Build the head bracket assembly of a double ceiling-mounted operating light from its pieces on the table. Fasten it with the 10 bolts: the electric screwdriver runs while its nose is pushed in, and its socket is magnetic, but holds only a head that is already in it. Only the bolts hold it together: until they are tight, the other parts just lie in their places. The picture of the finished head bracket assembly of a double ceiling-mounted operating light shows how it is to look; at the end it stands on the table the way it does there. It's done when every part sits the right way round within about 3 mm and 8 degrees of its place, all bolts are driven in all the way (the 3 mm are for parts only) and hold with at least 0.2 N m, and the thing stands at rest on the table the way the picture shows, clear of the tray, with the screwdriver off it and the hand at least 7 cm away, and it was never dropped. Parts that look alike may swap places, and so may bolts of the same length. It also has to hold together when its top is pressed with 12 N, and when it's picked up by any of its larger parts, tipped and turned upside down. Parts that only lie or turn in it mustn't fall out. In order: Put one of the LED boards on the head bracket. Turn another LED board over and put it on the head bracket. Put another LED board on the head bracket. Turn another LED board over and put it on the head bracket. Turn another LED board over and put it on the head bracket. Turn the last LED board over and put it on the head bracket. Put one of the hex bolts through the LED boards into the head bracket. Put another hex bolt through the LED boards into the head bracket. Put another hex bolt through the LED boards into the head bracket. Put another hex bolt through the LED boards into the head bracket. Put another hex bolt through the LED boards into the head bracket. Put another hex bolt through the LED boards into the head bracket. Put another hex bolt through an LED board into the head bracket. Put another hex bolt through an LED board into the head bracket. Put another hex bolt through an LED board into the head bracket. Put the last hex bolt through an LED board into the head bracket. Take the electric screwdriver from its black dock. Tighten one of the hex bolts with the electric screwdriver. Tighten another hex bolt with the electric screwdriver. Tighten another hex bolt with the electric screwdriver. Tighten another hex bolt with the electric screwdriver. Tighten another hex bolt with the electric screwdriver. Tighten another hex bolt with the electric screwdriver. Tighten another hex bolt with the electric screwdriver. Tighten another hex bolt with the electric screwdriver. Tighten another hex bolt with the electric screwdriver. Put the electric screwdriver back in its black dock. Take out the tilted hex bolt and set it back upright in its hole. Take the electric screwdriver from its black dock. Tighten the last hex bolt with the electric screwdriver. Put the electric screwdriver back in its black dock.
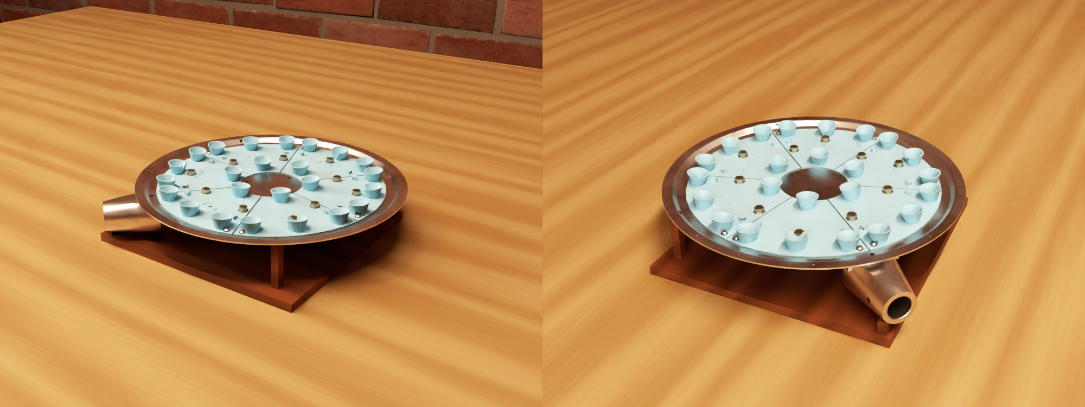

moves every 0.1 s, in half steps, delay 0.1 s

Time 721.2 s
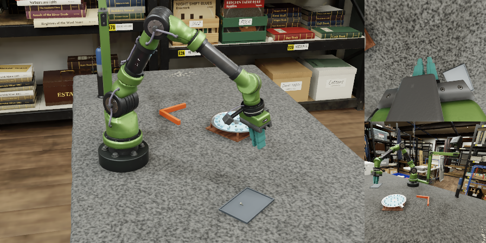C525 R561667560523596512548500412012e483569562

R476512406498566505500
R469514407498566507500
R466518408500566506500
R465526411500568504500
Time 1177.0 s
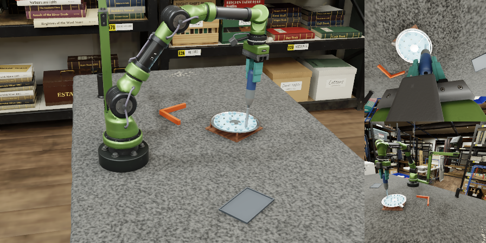C525 R564636629498600496543497410034e494575599

R498500501501492497500
R497498499504488499500
R497498499504484499500
R496498500503480497500
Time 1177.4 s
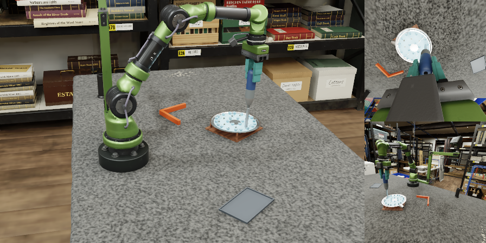C525 R563636629499600497547498412034e493574598

R493498498503476497500
R494498496506474498500
R494496496506474498500
R494496496504474499500
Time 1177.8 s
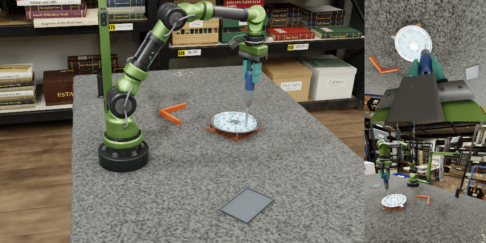C525 R562636629501600500562499421034e491572596

R494496496504474499500
R494498496503476497500
R494498496503478497500
R497498497502480499500
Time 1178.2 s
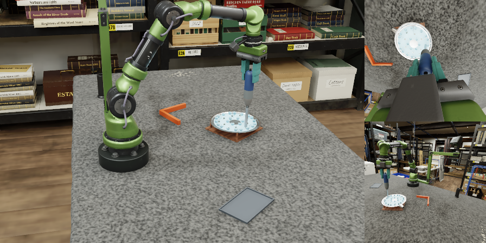C525 R561635628503600503576500435034e489570593

R499498496502484499500
R499498498502488499500
hold
R500498500500498500500
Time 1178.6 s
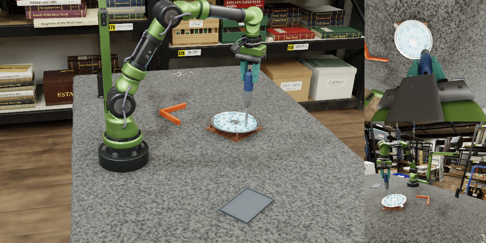C525 R560635627503600505583500445034e488570592

hold
hold
hold
hold
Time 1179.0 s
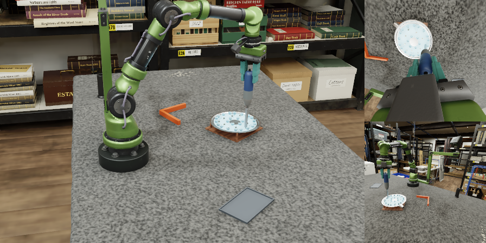C525 R560635627503600505584500446034e488570592

hold
hold
hold
hold
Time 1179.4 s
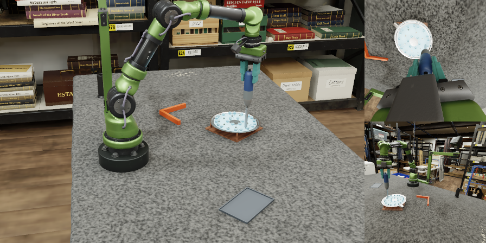C525 R560635627503600505584500446034e488570592

hold
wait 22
R500502500
R500504500
R500508500
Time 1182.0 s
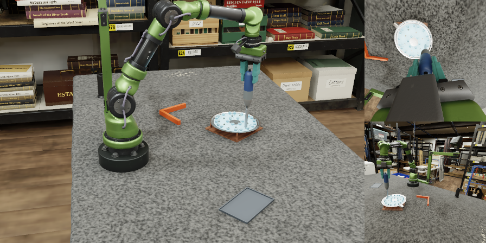C525 R560636627503600505584500446034e488570592

R499512498
R499514498
R500514500
R500514500
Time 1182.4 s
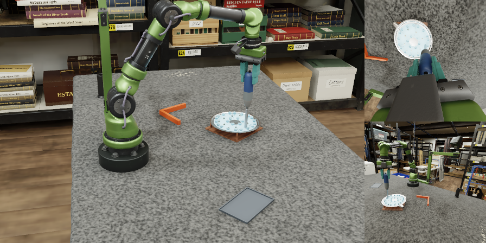C525 R560637627503600505584500446034e488570592

hold
R500512500
hold
hold
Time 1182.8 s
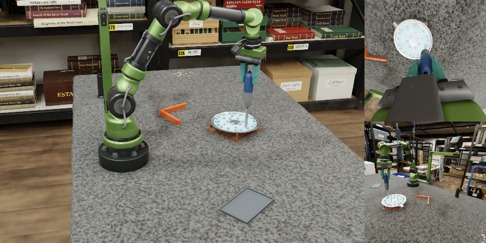C525 R560637627503600505584500446034e488570592

R500514500
hold
hold
hold
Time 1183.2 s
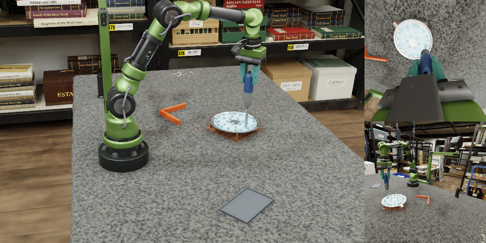C525 R560637627503600505584500446034e488570592

hold
hold
hold
hold
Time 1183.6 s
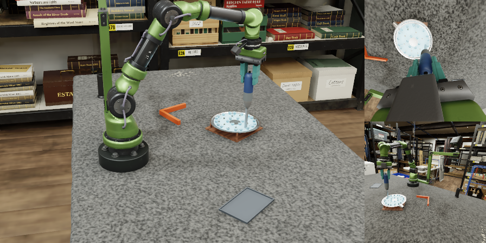C525 R560637627503600505584500446034e488570592

hold
hold
hold
hold
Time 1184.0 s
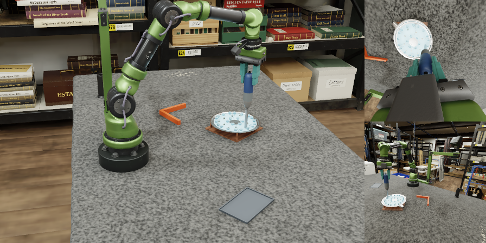C525 R560637627503600505584500446034e488570592

hold
hold
hold
hold
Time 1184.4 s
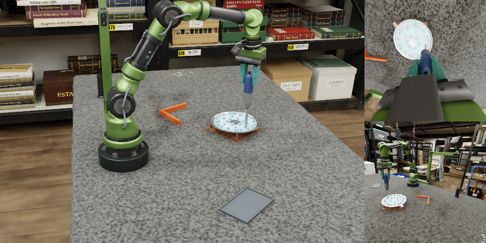C525 R560638627503600505584500446034e488570592

hold
hold
hold
hold
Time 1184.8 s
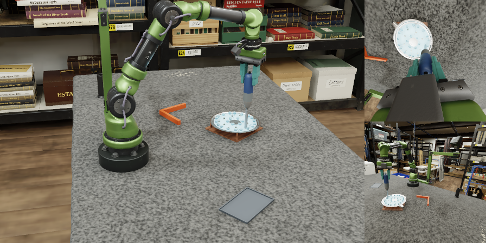C525 R560638627503600505584500446034e488570592

R500508500
R500506500
R500502500
R500500500
R500498500
hold
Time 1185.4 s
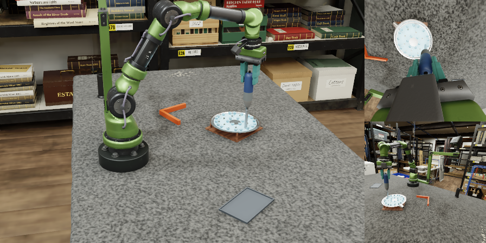C525 R560637627503600505584500446034e488570592

hold
hold
hold
Re497498508
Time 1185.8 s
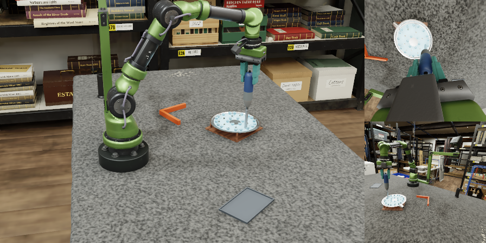C525 R560637627503600505584500446034e488570592

hold
hold
hold
hold
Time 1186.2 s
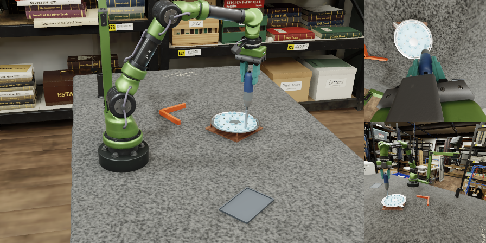C525 R560637627503600505584500446034e488570593

hold
hold
hold
hold
hold
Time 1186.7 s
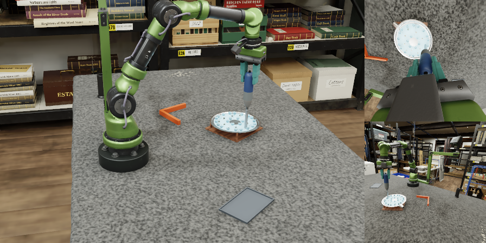C525 R560637627503600505584500446034e488570593

hold
hold
hold
hold
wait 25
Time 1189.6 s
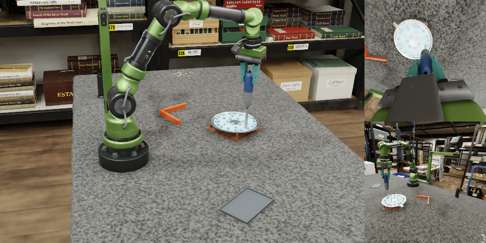C525 R560637627503600505584500446034e488569593

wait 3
R496502506497500499500
R493502514492500497500
R487502520488498492500
R484504526486498491500
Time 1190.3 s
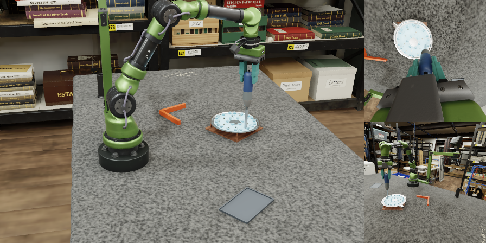C525 R560637628505600502584497446034e487569594

R485504527484500491500
R485506527484500491500
R482508526486500491500
R482508526483500490500
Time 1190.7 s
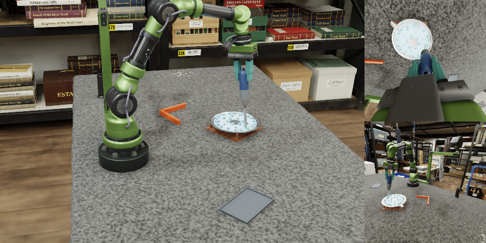C525 R556637634512599489584484448034e484569599

R483510528483500490500
R484510526484500491500
R484512526486500491500
R484514526486500491500
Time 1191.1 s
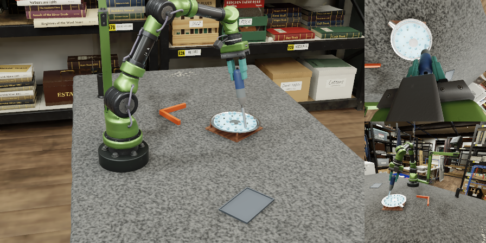C525 R553639640520595476582470451034e483569604

R485514523486502491500
R488512520488502492500
R493508514493500494500
R496498506
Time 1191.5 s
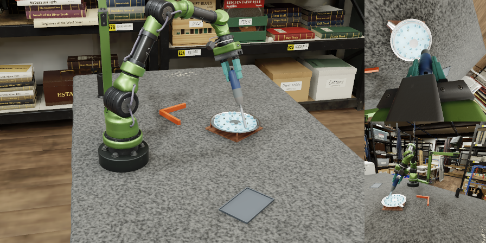C525 R549641645527590465579458454034e482571610

R500486504503502501500
R501474508503504503500
R507466512509508505500
R514464520516516509500
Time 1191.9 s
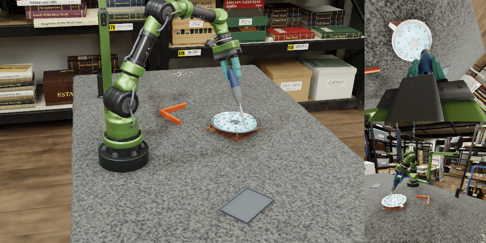C525 R549639646526590465578459453034e482572610

R520468522522522511500
R517474521524524512500
R515478516525524509500
R510484515527524509500
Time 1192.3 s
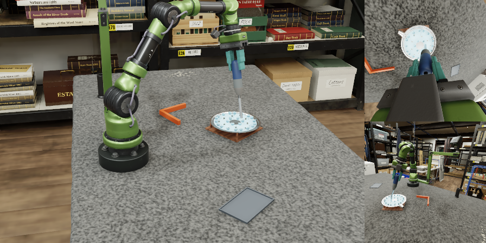C525 R552633651514596476573474436034e487575611

R507490512526526507500
R504494509526526507500
R500502506523522504500
R498512505516516502500
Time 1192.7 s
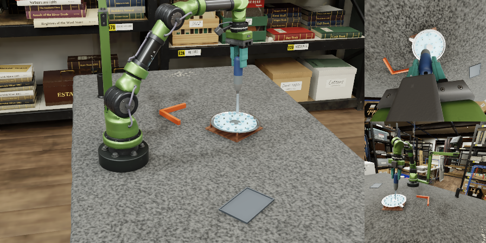C525 R554631653505600495560493420034e490575608

R497512503509510501500
R498504501503504501500
hold
hold
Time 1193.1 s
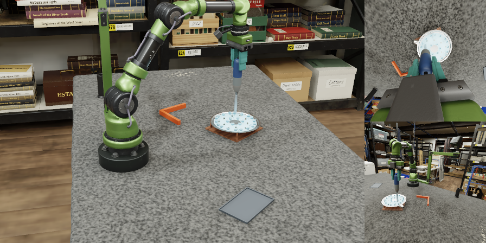C525 R554633654504600503553500415034e489574606

hold
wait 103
R501498497
R506502489505500507500
R512506480509500512500
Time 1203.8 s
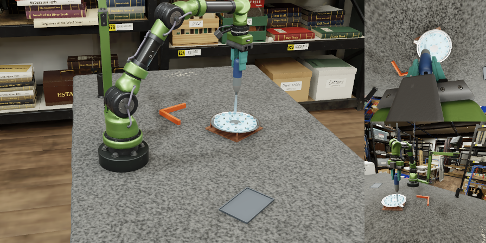C525 R554633654503600503553501415034e489574606

R513506478511500513500
R511504478510500513500
R509504479506500510500
R509504484506500509500
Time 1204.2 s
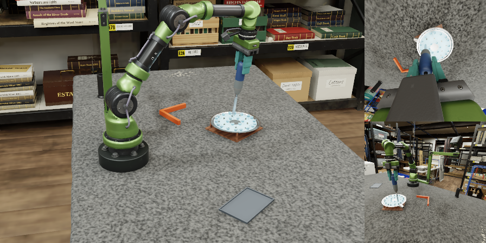C525 R556635649493599510552512416034e493575603

R506502489505500507500
R504502494503500503500
hold
hold
